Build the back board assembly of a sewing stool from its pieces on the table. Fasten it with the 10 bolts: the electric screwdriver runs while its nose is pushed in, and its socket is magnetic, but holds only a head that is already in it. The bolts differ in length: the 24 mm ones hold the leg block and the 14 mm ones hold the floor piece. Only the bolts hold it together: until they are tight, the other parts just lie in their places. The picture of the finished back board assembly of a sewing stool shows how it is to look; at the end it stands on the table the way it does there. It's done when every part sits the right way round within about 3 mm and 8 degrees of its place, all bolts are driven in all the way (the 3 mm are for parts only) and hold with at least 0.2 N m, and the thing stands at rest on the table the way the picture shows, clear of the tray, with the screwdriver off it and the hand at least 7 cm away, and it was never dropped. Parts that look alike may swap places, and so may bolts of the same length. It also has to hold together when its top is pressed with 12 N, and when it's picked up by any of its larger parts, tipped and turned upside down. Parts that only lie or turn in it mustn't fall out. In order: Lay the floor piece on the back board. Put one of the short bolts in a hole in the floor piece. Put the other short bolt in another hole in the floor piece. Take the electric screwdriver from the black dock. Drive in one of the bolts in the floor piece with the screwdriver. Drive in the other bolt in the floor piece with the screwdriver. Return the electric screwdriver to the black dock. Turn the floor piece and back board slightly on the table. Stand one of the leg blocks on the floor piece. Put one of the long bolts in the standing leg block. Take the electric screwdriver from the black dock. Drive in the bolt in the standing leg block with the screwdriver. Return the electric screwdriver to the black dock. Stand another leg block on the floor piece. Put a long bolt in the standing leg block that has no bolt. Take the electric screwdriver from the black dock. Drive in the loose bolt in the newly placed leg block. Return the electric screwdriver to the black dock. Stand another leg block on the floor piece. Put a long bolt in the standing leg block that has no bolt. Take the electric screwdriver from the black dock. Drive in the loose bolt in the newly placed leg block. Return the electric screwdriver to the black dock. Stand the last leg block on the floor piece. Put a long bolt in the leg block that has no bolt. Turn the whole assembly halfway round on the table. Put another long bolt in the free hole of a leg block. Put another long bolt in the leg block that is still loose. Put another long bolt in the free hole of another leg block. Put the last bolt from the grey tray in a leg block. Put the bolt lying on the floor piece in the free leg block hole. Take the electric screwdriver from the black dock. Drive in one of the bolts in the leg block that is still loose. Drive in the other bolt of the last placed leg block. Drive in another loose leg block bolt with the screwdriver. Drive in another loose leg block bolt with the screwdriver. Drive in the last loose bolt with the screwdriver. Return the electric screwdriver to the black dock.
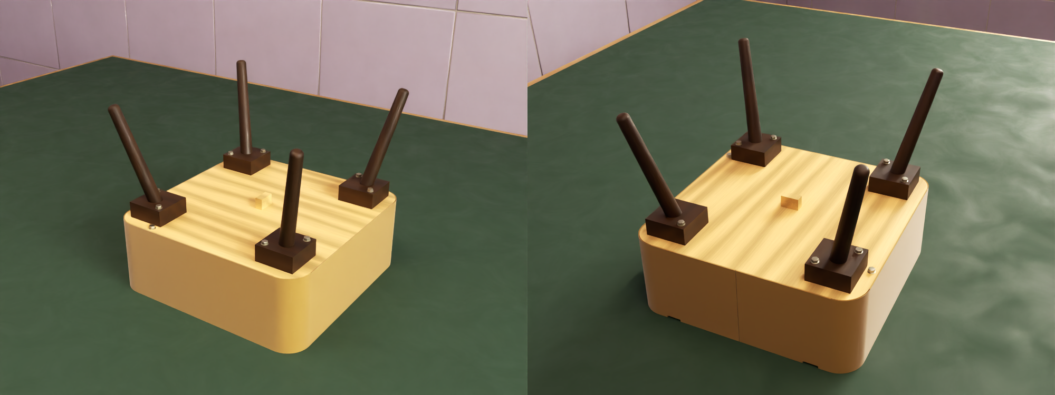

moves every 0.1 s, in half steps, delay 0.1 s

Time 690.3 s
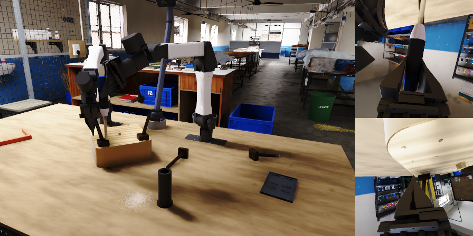C517 R419588479532563429591500541000 L433544462415540465537497407034

L500480511
L495478510496502508500
L488472502494500508500
L487470492491500510500
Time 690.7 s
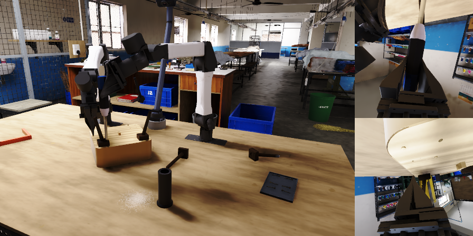C517 R419588479532563429591500541000 L433544462415540465537497407034

L490470484491498510500
L495472480490498508500
L496476482492498507500
L499480485493500505500
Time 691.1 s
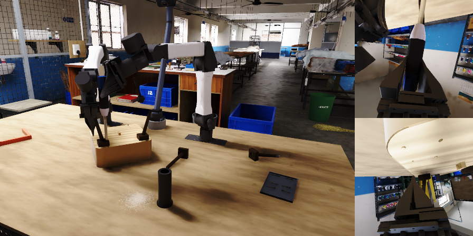C517 R419588479532563429591500541000 L433544462416540464538496408034

L505482490495500504500
L508486497497500503500
L504486505497500503500
L501486510498500505500
